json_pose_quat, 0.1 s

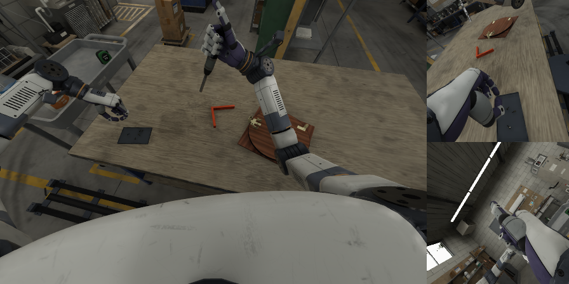R 527 -37 428, -53 76 37, 84 42 34, 0, tips 68 94 80, 22 36 66, 6 32 59, -11 29 56, -27 36 68. L 530 321 142, -22 -5 -97, -13 99 -2, 0, tips 17 -37 107, 18 -57 108, 6 -43 74, -10 -40 66, -21 -39 59. Base. Camera 116 -9 609, 49 -6 -87, -13 -99 0
{"right": {"position": [0.527, -0.037, 0.428], "rotation": [0.650, -0.164, -0.536, -0.513], "gripper": 0.000, "thumb": [0.068, 0.094, 0.080], "index": [0.022, 0.036, 0.066], "middle": [0.006, 0.032, 0.059], "ring": [-0.011, 0.029, 0.056], "little": [-0.027, 0.036, 0.068]}, "left": {"position": [0.530, 0.321, 0.142], "rotation": [0.113, 0.062, -0.992, 0.016], "gripper": 0.000, "thumb": [0.017, -0.037, 0.107], "index": [0.018, -0.057, 0.108], "middle": [0.006, -0.043, 0.074], "ring": [-0.010, -0.040, 0.066], "little": [-0.021, -0.039, 0.059]}, "base": [0.000, 0.000, 0.000]}

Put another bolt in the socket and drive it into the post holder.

{"right": {"position": [0.526, -0.037, 0.428], "rotation": [0.649, -0.164, -0.538, -0.512], "thumb": [0.064, 0.096, 0.080], "index": [0.022, 0.037, 0.063], "middle": [0.005, 0.036, 0.056], "ring": [-0.011, 0.031, 0.052], "little": [-0.027, 0.037, 0.065]}, "left": {"position": [0.535, 0.323, 0.113], "thumb": [0.017, -0.038, 0.107]}}
